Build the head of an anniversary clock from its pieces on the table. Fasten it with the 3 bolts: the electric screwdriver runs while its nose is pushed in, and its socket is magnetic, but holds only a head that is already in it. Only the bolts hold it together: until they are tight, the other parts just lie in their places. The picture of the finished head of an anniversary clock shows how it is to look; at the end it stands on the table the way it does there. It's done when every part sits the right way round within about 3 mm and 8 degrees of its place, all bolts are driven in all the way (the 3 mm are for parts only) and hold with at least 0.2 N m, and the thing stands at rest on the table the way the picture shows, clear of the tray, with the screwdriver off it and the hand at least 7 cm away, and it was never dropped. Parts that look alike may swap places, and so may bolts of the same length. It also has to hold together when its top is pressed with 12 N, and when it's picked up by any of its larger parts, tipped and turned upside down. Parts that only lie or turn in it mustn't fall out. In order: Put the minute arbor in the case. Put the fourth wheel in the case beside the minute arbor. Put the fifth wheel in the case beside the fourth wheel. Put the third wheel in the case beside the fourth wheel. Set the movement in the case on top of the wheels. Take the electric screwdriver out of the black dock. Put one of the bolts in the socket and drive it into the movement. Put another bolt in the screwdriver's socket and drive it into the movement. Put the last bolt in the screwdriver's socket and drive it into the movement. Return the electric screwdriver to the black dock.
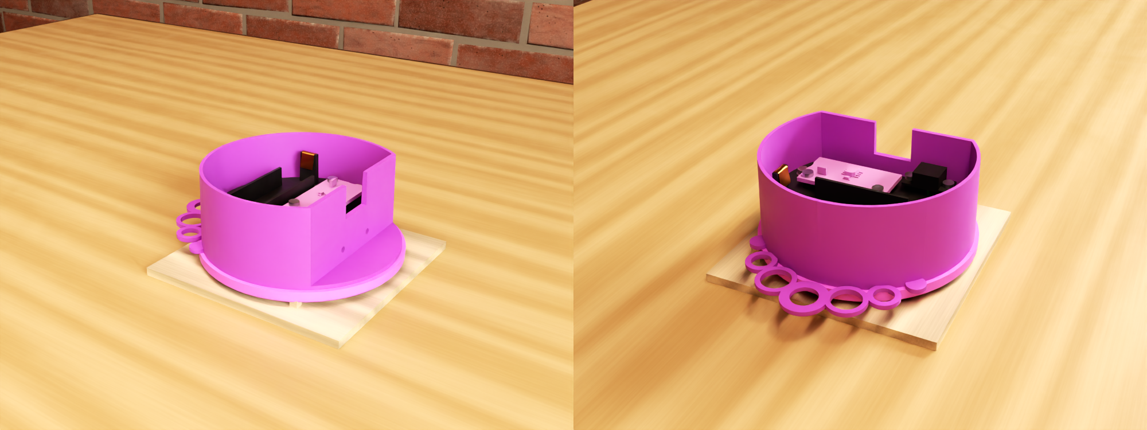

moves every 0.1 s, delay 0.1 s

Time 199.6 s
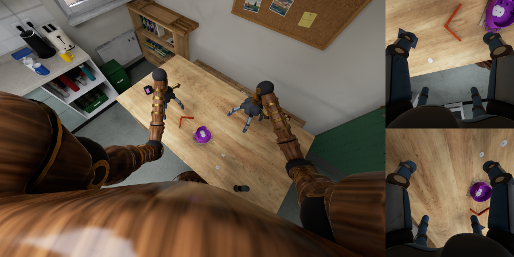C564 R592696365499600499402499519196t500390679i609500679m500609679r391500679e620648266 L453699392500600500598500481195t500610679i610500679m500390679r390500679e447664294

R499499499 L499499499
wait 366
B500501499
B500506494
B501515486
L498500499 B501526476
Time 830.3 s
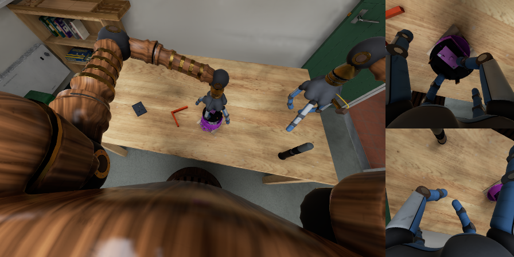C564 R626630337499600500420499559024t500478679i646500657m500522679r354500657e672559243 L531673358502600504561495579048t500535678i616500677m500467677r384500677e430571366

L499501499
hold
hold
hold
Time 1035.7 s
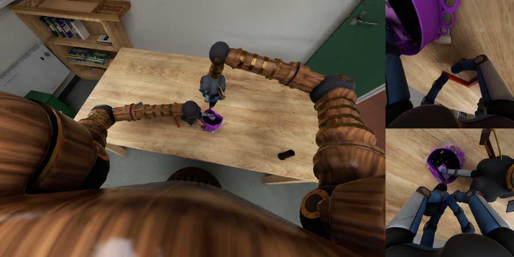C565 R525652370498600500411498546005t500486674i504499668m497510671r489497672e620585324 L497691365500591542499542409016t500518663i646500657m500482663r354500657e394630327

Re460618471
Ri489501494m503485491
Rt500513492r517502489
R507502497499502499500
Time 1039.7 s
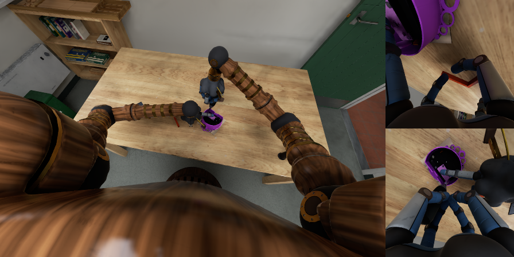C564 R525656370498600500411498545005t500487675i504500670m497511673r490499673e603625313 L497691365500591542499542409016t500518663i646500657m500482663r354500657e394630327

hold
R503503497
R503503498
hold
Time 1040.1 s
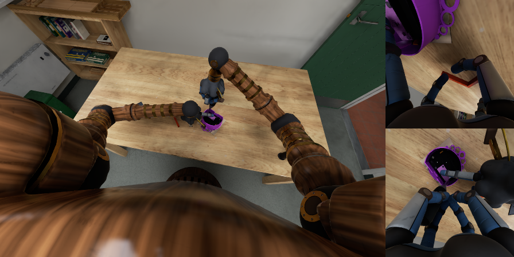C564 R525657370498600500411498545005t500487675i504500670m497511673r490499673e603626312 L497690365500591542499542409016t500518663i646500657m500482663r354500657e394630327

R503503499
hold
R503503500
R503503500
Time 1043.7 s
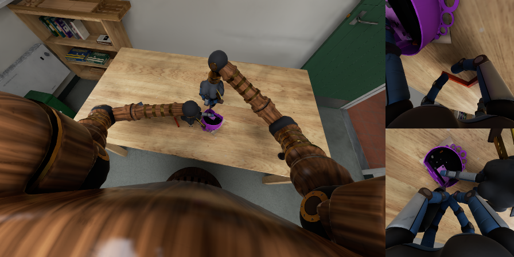C564 R525660371498600501411498545005t500487675i504500670m497512673r490499673e602629310 L497691365500591542499542409016t500518663i646500657m500482663r354500657e394630327

R502503498
hold
hold
hold
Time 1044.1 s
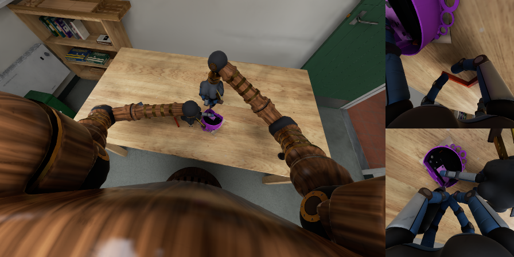C564 R525661370498600501411498545005t500487675i504500670m497512673r490499673e602629310 L497691365500591542499542409016t500518663i646500657m500482663r354500657e394630327

hold
Re497505497
hold
hold
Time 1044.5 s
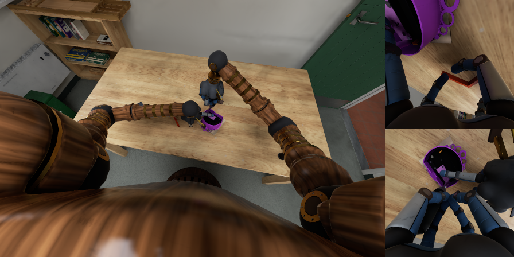C564 R525661370498600500411498545005t500487675i504500670m497512673r490499673e601630310 L497691365500591542499542409016t500518663i646500657m500482663r354500657e394630327

hold
R503503499
R503504500
hold
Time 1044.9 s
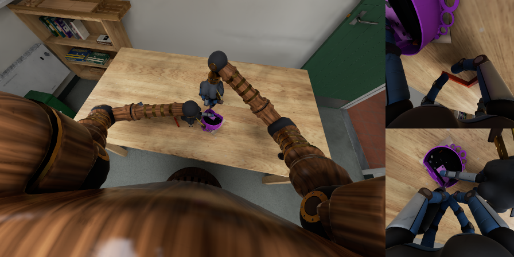C564 R525661371498600500411498545005t500487675i504500670m497512673r490499673e601630310 L497690365500591542499542409016t500518663i646500657m500482663r354500657e394630327

R502503499
hold
R502504498
hold
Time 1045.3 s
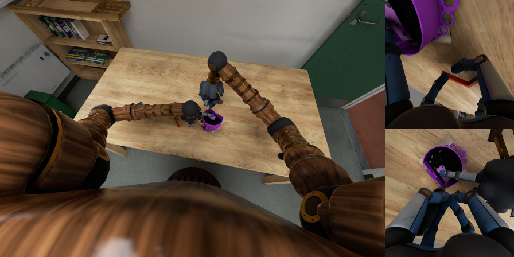C564 R525661371498600500411498545005t500487675i504500670m497512673r490499673e601630310 L497691365500591542499542409016t500518663i646500657m500482663r354500657e394630327

R502503497
R503503497
hold
R504502498
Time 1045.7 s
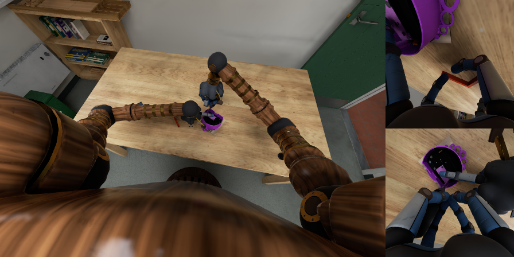C565 R525662370498600500411498545005t500487675i504500670m497512673r490499673e601630309 L497691365500591542499542409016t500518663i646500657m500482663r354500657e394630327

R504503498
R504504499
hold
hold
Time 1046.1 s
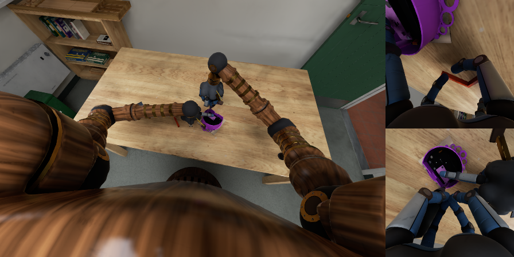C564 R525662370498600501411498545005t500487675i504500670m497512673r490499673e601631309 L497690365500591542499542409016t500518663i646500657m500482663r354500657e394630327

R504503500
R503504500
hold
hold
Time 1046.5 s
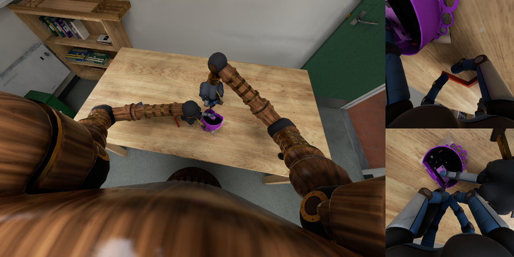C564 R525662371498600501411498545005t500487675i504500670m497512673r490499673e601631309 L497691365500591542499542409016t500518663i646500657m500482663r354500657e394630327

R503503498
hold
hold
hold
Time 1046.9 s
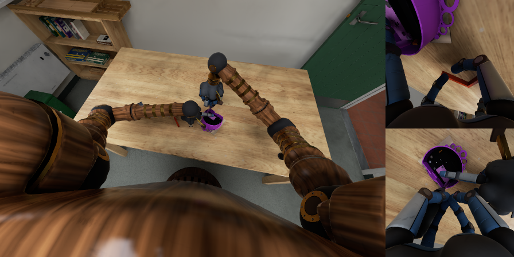C564 R525662370498600501411498545005t500487675i504500670m497512673r490499673e601631309 L497691365500591542499542409016t500518663i646500657m500482663r354500657e394630327

hold
Re497505496
hold
hold
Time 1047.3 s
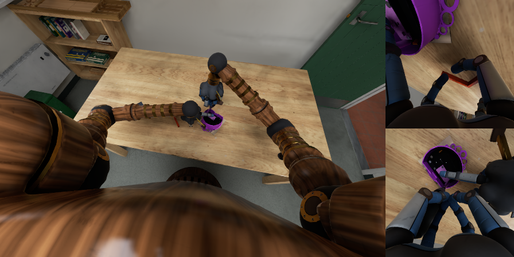C564 R525663370498600501411498545005t500487675i504500670m497512673r490499673e600632308 L497691365500591542499542409016t500518663i646500657m500482663r354500657e394630327

hold
R503503499
R503504500
hold
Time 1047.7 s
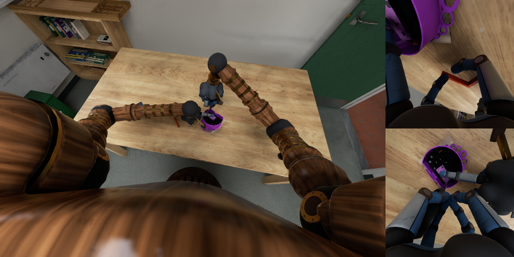C564 R525663371498600501411498545005t500487675i504500670m497512673r490499673e600632308 L497691365500591542499542409016t500518663i646500657m500482663r354500657e394630327

R502503499
hold
R502503498
R502503497
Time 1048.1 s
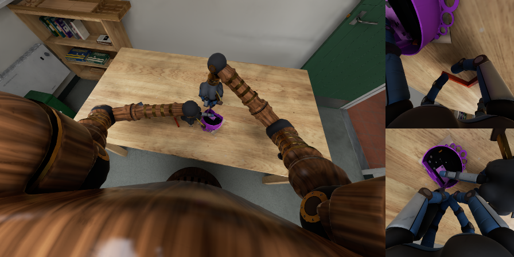C564 R525663371498600500411498545005t500487675i504500670m497512673r490499673e600632308 L497691365500591542499542409016t500518663i646500657m500482663r354500657e394630327

hold
R503503497
R503503497
R504504497
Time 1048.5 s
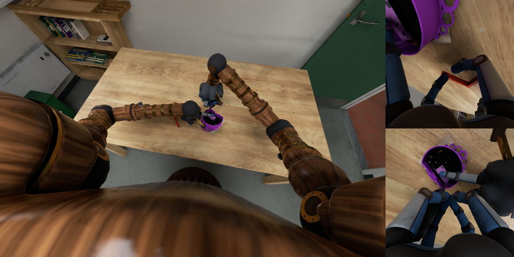C565 R525663370498600501411498545005t500487675i504500670m497512673r490499673e600632308 L497691365500591542499542409016t500518663i646500657m500482663r354500657e394630327

hold
R504503499
R504503499
R504503499
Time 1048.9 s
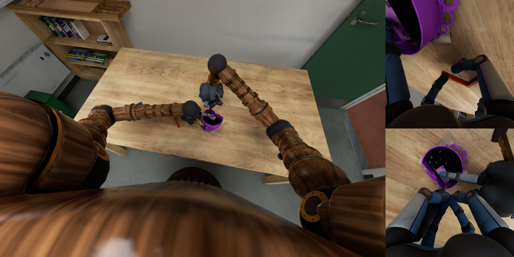C564 R525664370498600501411498545005t500487675i504500670m497512673r490500673e600632308 L497691365500591542499542409016t500518663i646500657m500482663r354500657e394630327

R504504500
R503504500
hold
hold
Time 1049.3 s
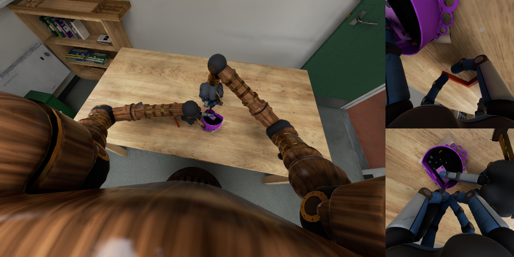C564 R525664371498600501411498545005t500487675i504500670m497512673r490500673e600632308 L497691365500591542499542409016t500518663i646500657m500482663r354500657e394630327

R503503499
R503503498
hold
hold
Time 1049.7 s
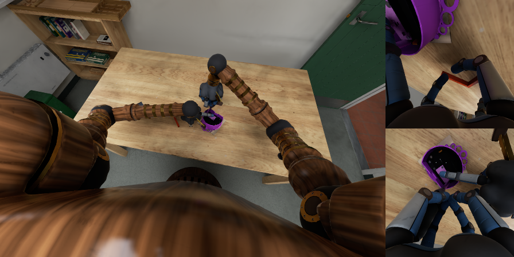C564 R525664370498600501411498545005t500487675i504500670m497512673r490500673e600632308 L497691365500591542499542409016t500518663i646500657m500482663r354500657e394630327

hold
hold
hold
hold
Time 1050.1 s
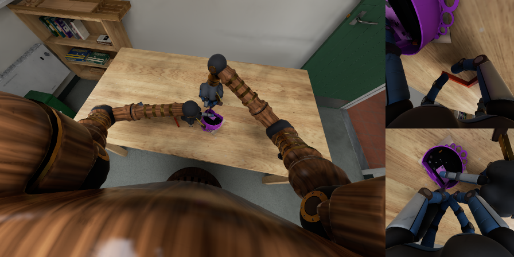C564 R525664370498600501411498545005t500487675i504500670m497512673r490500673e600632308 L497691365500591542499542409016t500518663i646500657m500482663r354500657e394630327

hold
hold
hold
hold
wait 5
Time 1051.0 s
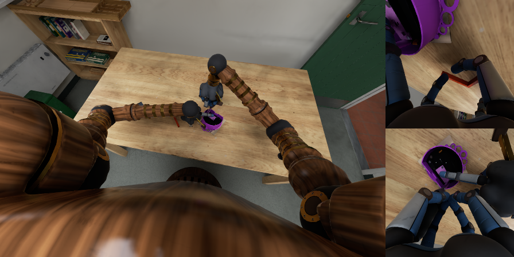C564 R525664370498600501411498545005t500487675i504500670m497512673r490500673e600632308 L497691365500591542499542409016t500518663i646500657m500482663r354500657e394630327

hold
hold
hold
hold
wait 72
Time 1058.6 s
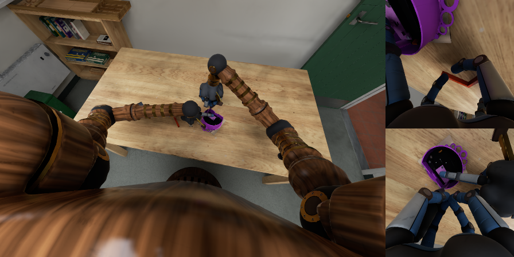C564 R525664370498600501411498545005t500487675i504500670m497512673r490499673e600632308 L497691365500591542499542409016t500518663i646500657m500482663r354500657e394630327

hold
hold
hold
hold
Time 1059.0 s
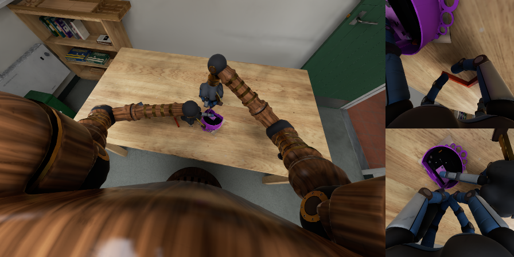C564 R525664370498600501411498545005t500487675i504500670m497512673r490499673e600632308 L497691365500591542499542409016t500518663i646500657m500482663r354500657e394630327

hold
hold
hold
hold
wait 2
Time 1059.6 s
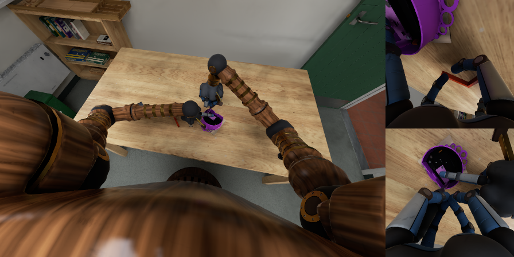C564 R525664370498600501411498545005t500487675i504500670m497512673r490499673e600632308 L497691365500591542499542409016t500518663i646500657m500482663r354500657e394630327

hold
hold
hold
hold
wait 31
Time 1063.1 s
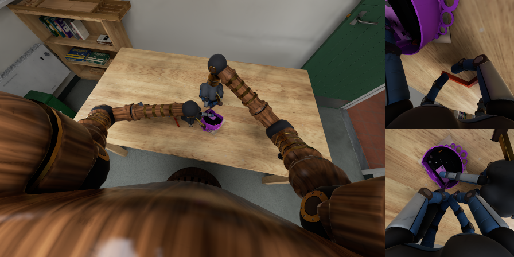C564 R525664370498600501411498545005t500487675i504500670m497512673r490499673e600632308 L497691365500591542499542409016t500518663i646500657m500482663r354500657e394630327

hold
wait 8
L501501499
L502505499
L502507499501501500500
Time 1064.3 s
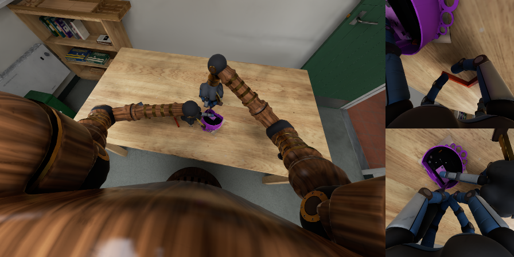C564 R525664370498600501411498545005t500487675i504500670m497512673r490499673e600632308 L497691365500591542499542409016t500518663i646500657m500482663r354500657e394630327

L502507498
L501506499500500500500
L501505499
L501504499i499500501e501499503
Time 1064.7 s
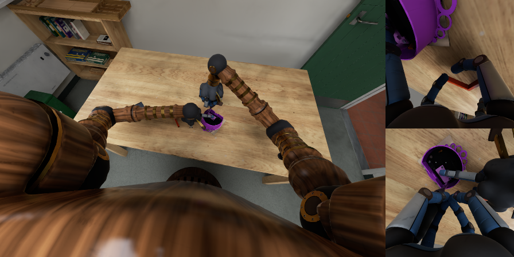C564 R525664371498600501411498545005t500487675i504500670m498512673r490500673e600632308 L497694365501591542499542409016t500518663i647500656m500482663r354500657e394631326

L501503499
R502502498 Li498501501
R501501498e502498501 Li498502502
R501500498e505494503 Li497502502
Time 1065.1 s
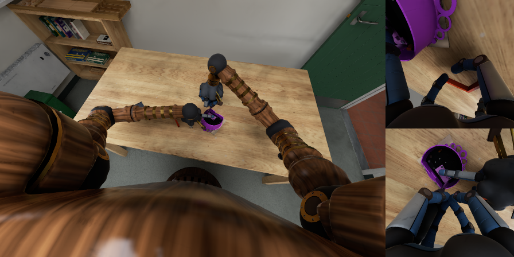C564 R525664371498600501411498545005t500487675i504500670m497512673r490500673e600632308 L498695365502591542500542409016t500518663i647499656m500482663r354500657e393630326

R500500498e506492504 Li497502502
R500500498e506492504 Li498502501
R500501498e506492504 L500501499i498503502
R500500499 Li497503502
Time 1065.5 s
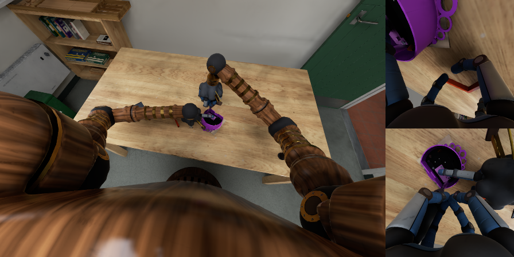C565 R524663371498600500411498545005t500487675i504500670m497512673r490499673e602628310 L497695365502591542500542409016t500518663i648499655m500482663r354500657e393630326

R501499499500500500500 L501499499500500500500i497503502
Rr518501487
Rt500514491 Li497502503
L500500499i496501504
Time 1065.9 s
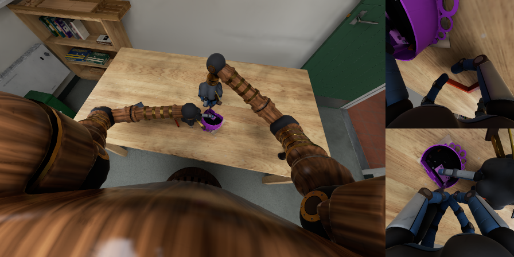C565 R524663371498600500411498545005t500487675i504500670m497512673r490499673e603628311 L498695365503591542501542409016t500518663i646501656m500482663r354500657e393631325

Ri486500491 Li495501505
R501498498 Li496501504
Rm503481488 Li496500504
R501500499r519501487 Li497500503
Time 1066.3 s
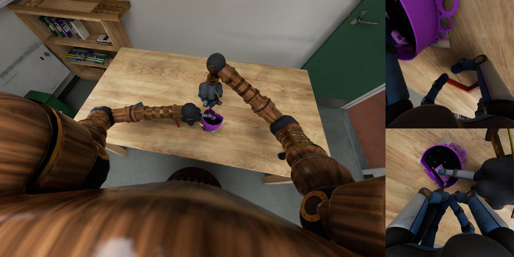C565 R524663371498600500411498545005t500487675i504500670m497512673r490499673e602628311 L497695365503591542501542409016t500518663i646501657m500482663r354500657e393630325

hold
hold
R500497498 L500501499500500503500
R499497498e502496503 L499502500500500504500
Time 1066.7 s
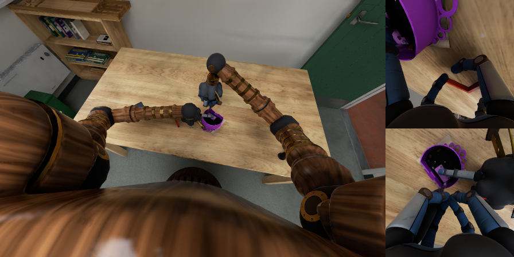C564 R524663371498600500411498545005t500487675i504500670m497512673r490499673e602628311 L497695365503591542500542409016t500518663i646500657m500482663r354500657e393630325

R499498498
hold
L500502499
Li495501505
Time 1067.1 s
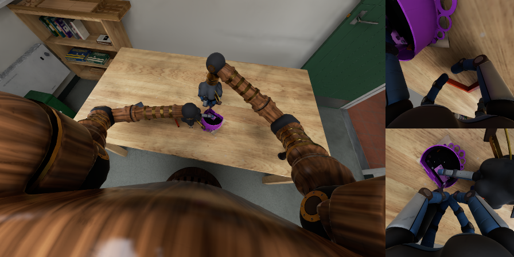C564 R523663370498600500411498545005t500487675i504500670m497512673r490499673e603627312 L497695365502591542500542409016t500518663i648499656m500482663r354500657e393630326

hold
Li495502504
Li494502505
Li492502506
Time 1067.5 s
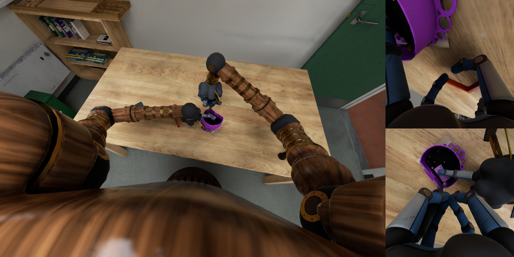C564 R523663370498600500411498545005t500487675i504500670m497512673r490499673e603627312 L497695365503591542500542409016t500518663i646499657m500482663r354500657e393630326

Li491502507
Li491503507
Li491503507
Li498503501
